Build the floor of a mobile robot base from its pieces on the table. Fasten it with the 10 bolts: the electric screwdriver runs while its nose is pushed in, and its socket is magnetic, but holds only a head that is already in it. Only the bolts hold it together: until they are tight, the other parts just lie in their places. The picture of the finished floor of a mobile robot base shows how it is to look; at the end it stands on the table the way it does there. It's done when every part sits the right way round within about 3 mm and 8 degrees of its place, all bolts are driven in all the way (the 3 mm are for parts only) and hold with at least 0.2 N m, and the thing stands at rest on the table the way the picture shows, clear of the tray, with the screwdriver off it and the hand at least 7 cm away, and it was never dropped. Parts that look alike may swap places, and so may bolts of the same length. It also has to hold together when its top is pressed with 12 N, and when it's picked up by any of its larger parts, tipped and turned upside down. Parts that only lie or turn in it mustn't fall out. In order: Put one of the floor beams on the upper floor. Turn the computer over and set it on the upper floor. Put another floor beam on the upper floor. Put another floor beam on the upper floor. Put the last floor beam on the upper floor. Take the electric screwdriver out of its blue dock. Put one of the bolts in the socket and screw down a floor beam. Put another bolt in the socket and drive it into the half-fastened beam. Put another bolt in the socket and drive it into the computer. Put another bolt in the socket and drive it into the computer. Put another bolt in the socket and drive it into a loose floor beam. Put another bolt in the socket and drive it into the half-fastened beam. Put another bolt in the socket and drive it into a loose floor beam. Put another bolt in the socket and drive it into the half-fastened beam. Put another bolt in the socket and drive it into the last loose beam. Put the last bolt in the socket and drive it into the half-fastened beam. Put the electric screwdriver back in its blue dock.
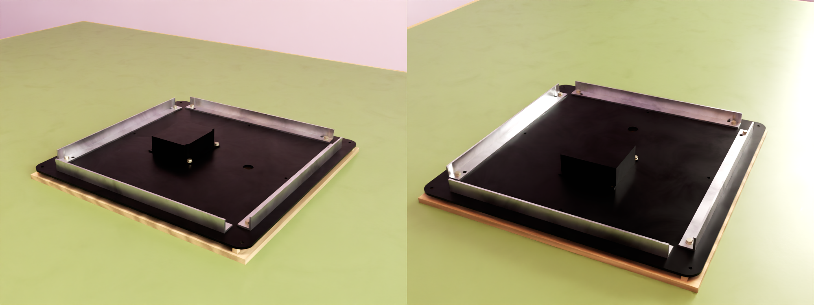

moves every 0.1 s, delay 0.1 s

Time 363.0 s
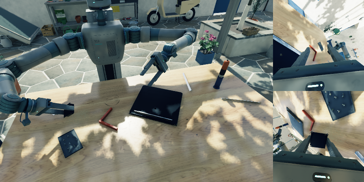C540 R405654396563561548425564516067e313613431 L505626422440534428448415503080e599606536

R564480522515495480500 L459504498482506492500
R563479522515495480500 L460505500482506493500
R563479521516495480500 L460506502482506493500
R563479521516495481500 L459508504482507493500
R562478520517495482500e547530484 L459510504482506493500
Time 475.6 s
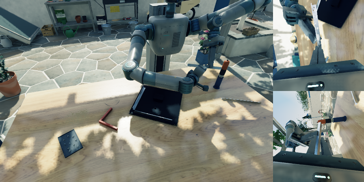C540 R604623450566507574475596513020e488622446 L611624451492582443474553581001e691544522

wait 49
R500499501500500500519
hold
hold
hold
R499499500
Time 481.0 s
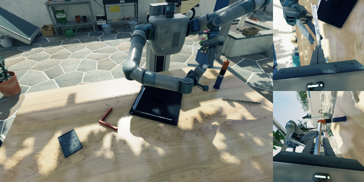C540 R604623450566507574475596513039e488622446 L611624451492582443474554580001e691544522

R499500497
R498500491
R498501482
R497498473 L499500500
R496493469 L497501500501499500500
R494482470 L493505499503496500500
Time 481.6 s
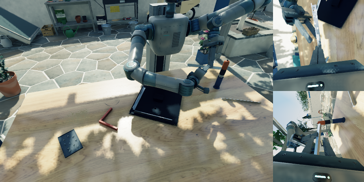C540 R603623444566507574475596513039e492621446 L611624451492582443474554580001e691544522

R491468476 L487510497505492500500
R489453483 L480517495507488499500
R486441490 L474524492509484499500
R485433495 L469529490511481499500e444501455
R484428497 L467531489513479500500
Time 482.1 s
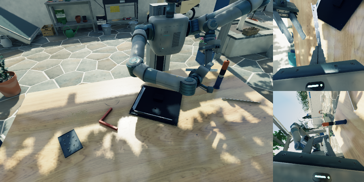C540 R599607435566507574475596513039e494610444 L605631449500587450462546580001e676543509

R484426498e499459499 L466531489513478501500
R485426499 L466532490513478502500
R487428499 L466533490513478503500
R489437499 L466534490512478504500
R492446499 L465533488512478505500
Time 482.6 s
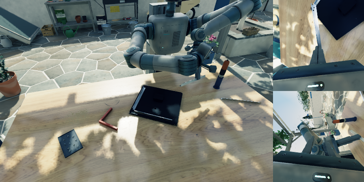C540 R593576433566507574475596513039e493594444 L590646443512595472435529570001e655548491

R494460500 L465531488512479506500
R496473501 L464531488511479507500
L464531488511479507500
L464531488510479507500
L466531489509480508500
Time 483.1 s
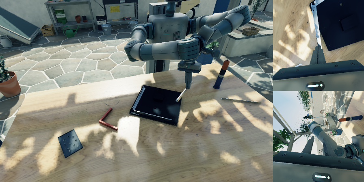C540 R591565432566507574475596513039e495588444 L576658438509599490416513553001e640563480

L470531490507482507500
L477532492505486506500
L484532495504490505500
L491530497
L496526499
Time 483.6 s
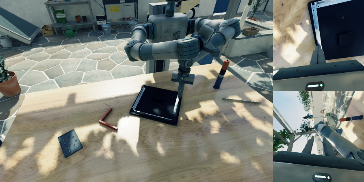C540 R591565432566507574475596513039e495588444 L566671434502600501406501534001e633577475

L499519501
L500512501
hold
hold
R501499502
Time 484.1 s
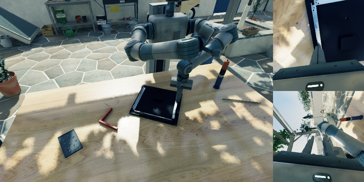C540 R591565432566507574475596513039e494588444 L565678434501600502406500533001e632580475

L501499501
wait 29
L501499501
L503501500
L506503500
L507504500
L507504500
L504503501
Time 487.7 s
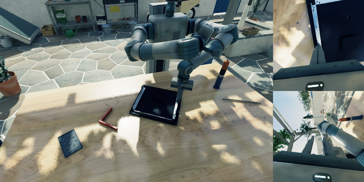C540 R591565432566507574475596513039e495588444 L567679433501600501406500533001e634581475

L503503501
hold
L501502501
L502502501
L503502501
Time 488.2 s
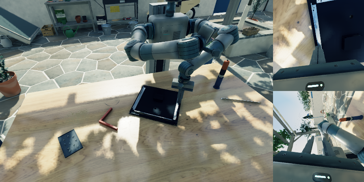C540 R591565432566507574475596513039e494588444 L567681433501600501406500533001e634582475

L502501501
L501501501500500500500
L499501502
L497501503
hold
L499501502
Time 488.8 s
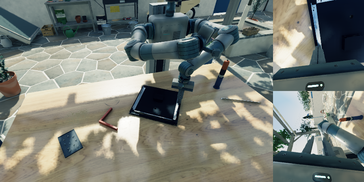C540 R591565432566507574475596513039e495588444 L567681433501600501406500533001e634582475

hold
L501501501
L501502501
hold
L500502501
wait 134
L500502501500500500514
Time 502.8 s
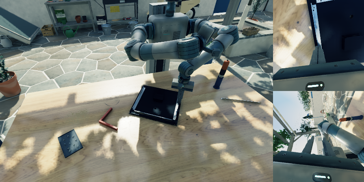C540 R591565432566507574475596513039e495588444 L567681433501600501406500533001e634582475

L500502501500500500512
hold
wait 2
L501496502
L501491502
L502482502500499500500
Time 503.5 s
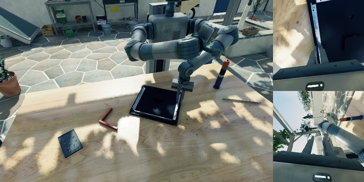C540 R591565432566507574475596513039e495588444 L567681433501600501406500533013e634582475

L504475502500498500500
L510470502500495500500
L520471501499491500500
L533478501500486500500
L544486502500481500500
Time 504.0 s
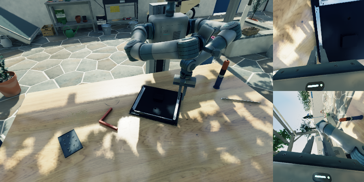C540 R591565432566507574475596513039e495588444 L571671433501600501404500527013e640575477

L553493502500478500500
L557496502500476500500
L558497501500475500500e542492515
L559498501500474500500
L558498501500474500500
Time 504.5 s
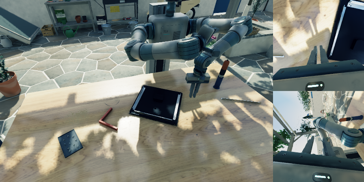C540 R591565432566507574475596513039e494588444 L593669434500600501400500495013e657570483

L558498501500474500500
L558499502500475500500
L559500503500474499500
L559499502500474499500
L558498502500474499500
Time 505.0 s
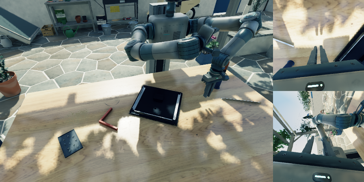C540 R591565432566507574475596513039e495588444 L616669434500600500409500459013e674568491

L558498501500475500500e530498519
L558498502500475500500
L559498502500474500500
L559498502500474499500
L559498502500474499500e531514521
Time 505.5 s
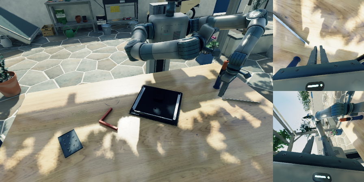C540 R591565432566507574475596513039e494588444 L640668435499600500429500429013e687567501

L558499503500475499500
L558499503500475500500
L558498503500475500500
L554501503500476499500e523516517
L548504503500478499500
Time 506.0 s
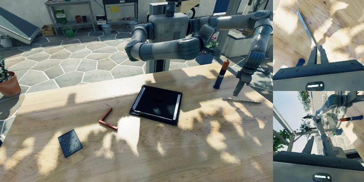C540 R591565432566507574475596513039e495588444 L665668436499600500459500409013e699572510

L538509503500483499500
L527512502500487499500
L515512501
L507510501
L502506501500499500500
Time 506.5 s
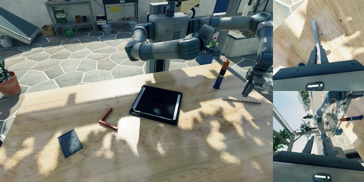C540 R591565432566507574475596513039e494588444 L678672437500600500479500402013e703576513

hold
hold
hold
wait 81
L499500501
L499501501
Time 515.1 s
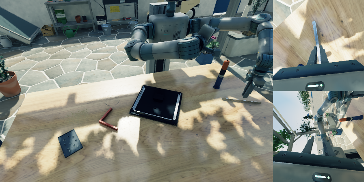C540 R591565432566507574475596513039e494588444 L678673437500600500479500402013e703577513

L498504500
L497508500
L497512500
L497516500
L498519501
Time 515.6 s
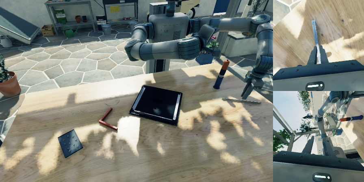C540 R591565432566507574475596513039e494588444 L677677436500600500479500402013e702579512

L499519501
L500517501
L500513501
L500508500
L499503500
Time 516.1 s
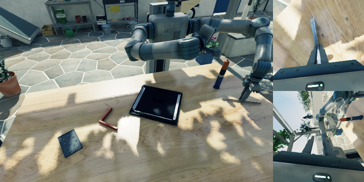C540 R591565432566507574475596513039e494588444 L677684436500600501479501402013e702583511

hold
L499499501499500500487
L499499501
hold
hold
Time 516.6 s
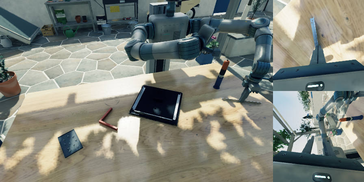C540 R591565433566507574475596513039e494588444 L677685436500600500479500402001e702583511

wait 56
L499497501
L499494501
L499487501
L499480501
L497473502500501500500
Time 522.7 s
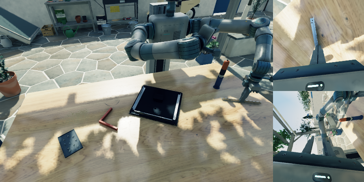C540 R591565432566507574475596513039e494588444 L677683436500600500479500402001e703581512

L494470503500503500500
L488472504501508500500
L482476504500512500500
L475484505500517500500
L470490506500521500500
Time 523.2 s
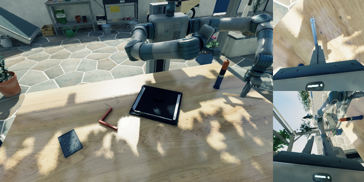C540 R591565432566507574475596513039e494588444 L672672437500600500468500405001e702576513

L467495507500523500500
L465497508500524500500
L463498508500525500500
L462498508500525500500
L462498508500525500500
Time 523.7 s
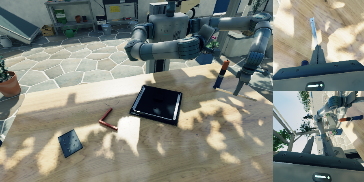C540 R591565432566507574475596513039e494588444 L659671439500600500441500419001e699575510

L463498508500524500500e485497486
L462497508500525500500
L462497508500525500500
L462497508500525500500
L463497508500524501500
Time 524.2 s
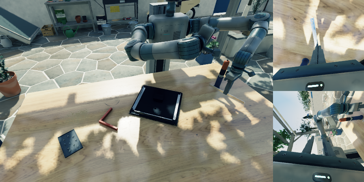C540 R591565432566507574475596513039e495588444 L642670442501600500414500448001e693574504

L464498508500524501500
L464498508500524501500
L463498508500525500500
L463498508500525500500
L463498508500525500500
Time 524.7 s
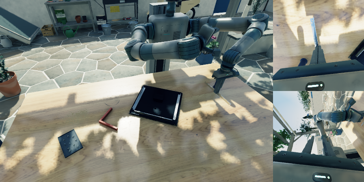C540 R591565432566507574475596513039e495588444 L629670445500600500403500477001e687574499

L464499508500525500500
L464499509500525500500e479500485
L466499508500524500500
L465498508500524501500
L465498508500525501500
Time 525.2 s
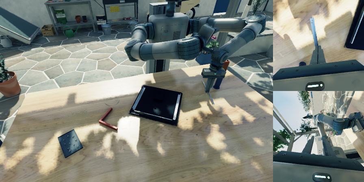C540 R591565432566507574475596513039e495588444 L614669447500600500401500512001e679573493

L465498509500525501500
L465498509500525500500
L464497509500524500500
L463497508499525500500
L464498508499525500500
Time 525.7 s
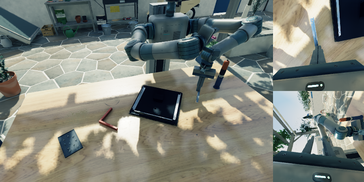C540 R591565432566507574475596513039e495588444 L600669450500600500411500546001e670574487

L464498508500525501500e473502487
L464498508500524501500
L464498508500524501500
L464497508500524500500
L464497508500525500500
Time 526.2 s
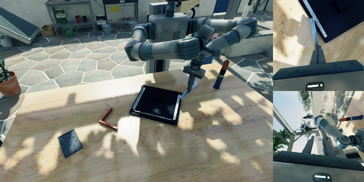C540 R591565432566507574475596513039e495588444 L585668453500600500433500574001e659574482

L464497508500525500500
L464498508500525501500
L464498508500525501500
L465497508499525501500
L465497509499524500500
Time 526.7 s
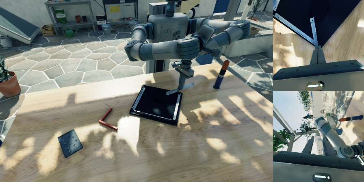C540 R591565432566507574475596513039e495588444 L570668455499600500463500593001e647576478

L465498509499524500500
L465499509500524500500
L465500509500525500500
L465500509500525500500
L464499508500525501500
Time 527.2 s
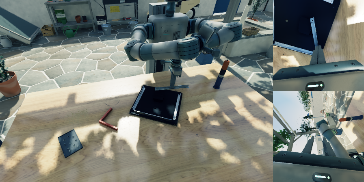C540 R591565432566507574475596513039e495588444 L555668458500600500497500600001e634579475

L466500508500523501500
L469503508500521501500
L475508507499518500500
L481514505499513500500
L488519503500509500500e486513498
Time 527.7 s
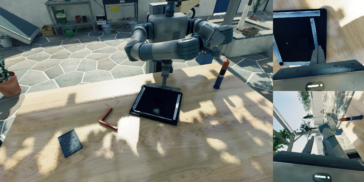C540 R591565432566507574475596513039e495588444 L542669461500600500528500596001e623582474

L495521502
L499519502
L500514502
L501508502
hold
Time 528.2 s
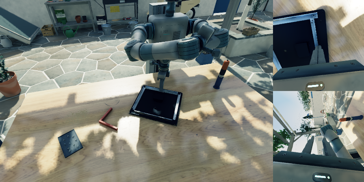C540 R591565432566507574475596513039e495588444 L540677461500600501533500594001e621586473

hold
hold
hold
L500499501
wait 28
L502499504
L503500507
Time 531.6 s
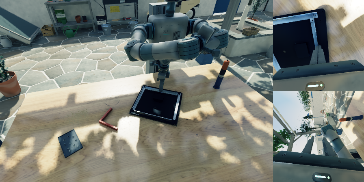C540 R591565432566507574475596513039e495588444 L540678462500600501533500594001e621586473

L505501511
L507502515
L508503517
L508503517
L506502513
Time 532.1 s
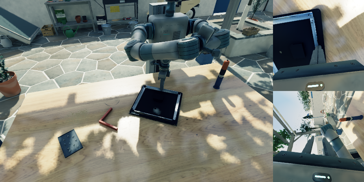C540 R591565432566507574475596513039e495588444 L542679467500600500533500594001e623586473

L504502509
hold
L501502503
L500502502
L500503502
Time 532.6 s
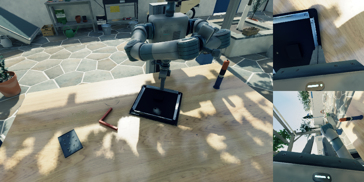C540 R591565432566507574475596513039e495588444 L543680469500600500533500594001e624587473

L501502502
L502501503
hold
L501499501
L500499499
L499499497
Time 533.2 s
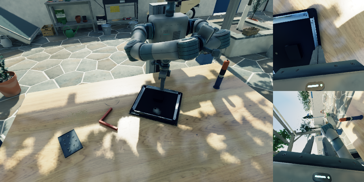C540 R591565432566507574475596513039e495588444 L543681469500600500533500594001e624587473

hold
L499500499
L500501500
L501501501
L500502501
